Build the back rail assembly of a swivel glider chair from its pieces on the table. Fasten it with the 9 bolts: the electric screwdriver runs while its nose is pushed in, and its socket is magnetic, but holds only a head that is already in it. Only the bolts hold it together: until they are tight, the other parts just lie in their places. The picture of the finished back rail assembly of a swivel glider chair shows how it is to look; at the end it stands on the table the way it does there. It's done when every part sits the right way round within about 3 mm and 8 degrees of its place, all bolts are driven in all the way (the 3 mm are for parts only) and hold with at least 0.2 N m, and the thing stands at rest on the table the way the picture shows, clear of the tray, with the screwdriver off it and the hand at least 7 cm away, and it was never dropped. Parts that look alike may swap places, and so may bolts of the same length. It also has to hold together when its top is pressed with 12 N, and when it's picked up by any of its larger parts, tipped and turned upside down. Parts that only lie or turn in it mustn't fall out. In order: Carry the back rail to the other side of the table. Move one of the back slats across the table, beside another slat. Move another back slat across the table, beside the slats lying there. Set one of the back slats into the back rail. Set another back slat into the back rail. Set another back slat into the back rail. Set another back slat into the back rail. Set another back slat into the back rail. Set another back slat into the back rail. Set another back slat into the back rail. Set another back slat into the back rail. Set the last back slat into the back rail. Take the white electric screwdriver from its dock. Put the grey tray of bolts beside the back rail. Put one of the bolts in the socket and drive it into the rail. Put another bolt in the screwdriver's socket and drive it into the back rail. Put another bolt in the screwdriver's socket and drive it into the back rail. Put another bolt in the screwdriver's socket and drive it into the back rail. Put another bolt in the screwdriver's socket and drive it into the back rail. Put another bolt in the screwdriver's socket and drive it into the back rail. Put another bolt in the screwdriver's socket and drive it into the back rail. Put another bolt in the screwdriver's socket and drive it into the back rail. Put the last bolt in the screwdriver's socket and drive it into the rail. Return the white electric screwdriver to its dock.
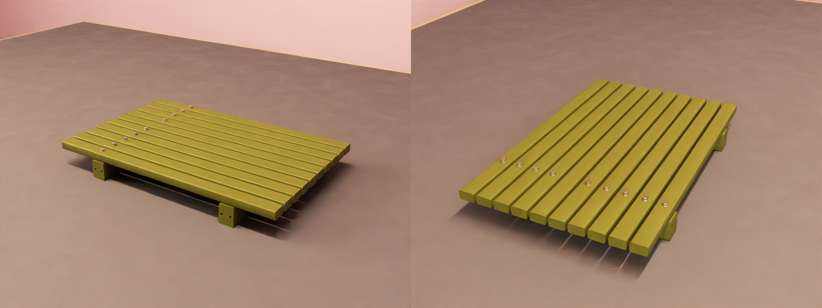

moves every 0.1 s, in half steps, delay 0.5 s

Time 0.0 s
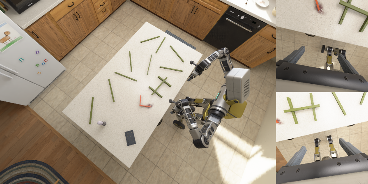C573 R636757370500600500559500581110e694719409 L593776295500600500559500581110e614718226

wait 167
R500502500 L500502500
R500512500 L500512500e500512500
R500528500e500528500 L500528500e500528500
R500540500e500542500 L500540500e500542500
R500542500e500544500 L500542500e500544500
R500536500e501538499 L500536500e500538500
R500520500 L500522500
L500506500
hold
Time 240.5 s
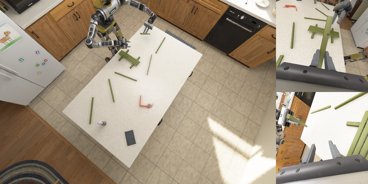C573 R484797497568553552515558420044e374770469 L525793532451549428416496554017e521788634

R518450527520490455500e540588536 L472436477478498544500
R524466536513494470500e542566532 L478448483482498537500
R528480540507498485500e539544523 L485460484487498530500
R529490541e535532519 L489470489490500521500
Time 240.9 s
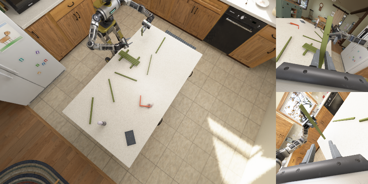C573 R487786501570520568546560435044e377778470 L518779526449517416415475547017e519794634

R525496537 L493482493494500511500
R521500527 L497492497
R512502516 L500498500499500501500
R506502506 L500500500
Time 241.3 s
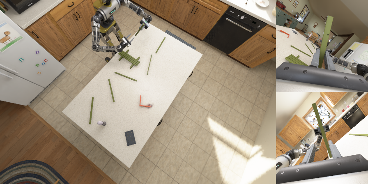C573 R493775508566486574569550448044e387797478 L512764520451484414427453550017e514802628

hold
hold
hold
hold
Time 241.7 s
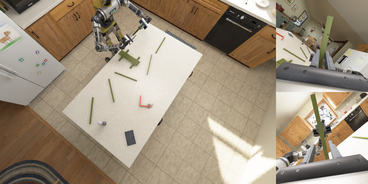C573 R498774515566484574570550448044e392800480 L511760519453477415431450552017e513803627

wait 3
R506500509500498500490
R517500520
R525498529500500503500
R526498530
R524498527
R520500520
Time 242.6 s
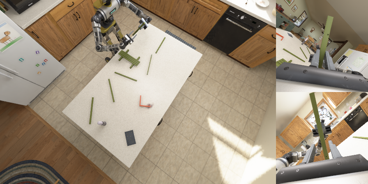C573 R498774515566485574570550448044e393800480 L511760519453477415431450552017e513803627

R511502514
hold
hold
R500500500500500500466
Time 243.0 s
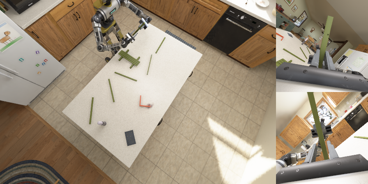C573 R502774521565485574569551449034e397801481 L511760519453477415431450552017e513803627

hold
hold
hold
hold
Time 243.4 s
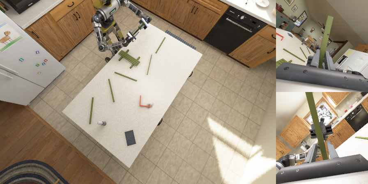C573 R505774524566485574569551449034e400801481 L511760519453477415431450552017e513803627

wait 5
L500500500500500500527
hold
hold
hold
L504500504
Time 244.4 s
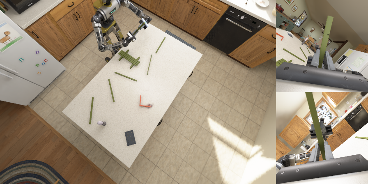C573 R505774524566485574569551449017e400801481 L511760519453477415431450552017e513803627

L517498520
L528498537
L535500544
L535500544
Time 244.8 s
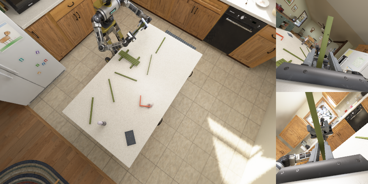C573 R505774524566486574569551449017e400801481 L511760519453477415431450552044e513803627

L529500539
L521498530e504492524
hold
L503498503
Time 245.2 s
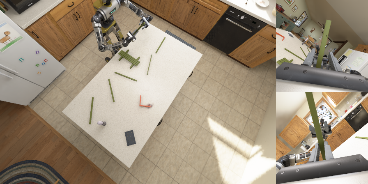C573 R505774524566486574569551449017e400801481 L516760526453477415431450552044e513803631

hold
L500500500
hold
hold
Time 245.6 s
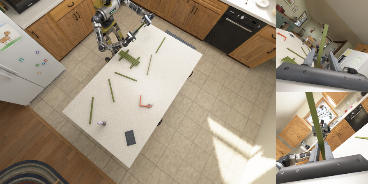C573 R505774524566486574569551449017e400801481 L521760532453477415431450552044e514802636

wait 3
R497512494494502511500
R493528487485504528500
R489542480478504541500
R485552473474506548500
R482556467472508552500
R479558467471510553500
